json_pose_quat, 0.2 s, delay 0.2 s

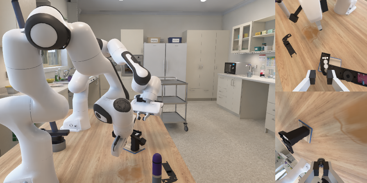R 401 -198 116, 0 58 -82, -39 -75 -53, 8. L 499 -29 188, -37 -59 -72, -84 54 -1, 22. Camera 425 -1118 524, 5 99 -16, 100 -5 0
{"right": {"position": [0.401, -0.198, 0.116], "rotation": [0.296, -0.934, 0.192, 0.058], "gripper": 0.008}, "left": {"position": [0.499, -0.029, 0.188], "rotation": [0.324, 0.443, -0.815, 0.183], "gripper": 0.022}}

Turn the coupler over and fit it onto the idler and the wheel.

{"right": {"position": [0.406, -0.185, 0.153], "rotation": [0.366, -0.818, 0.403, 0.183], "gripper": 0.006}, "left": {"position": [0.491, -0.018, 0.203], "rotation": [0.386, 0.562, -0.690, 0.243], "gripper": 0.015}}
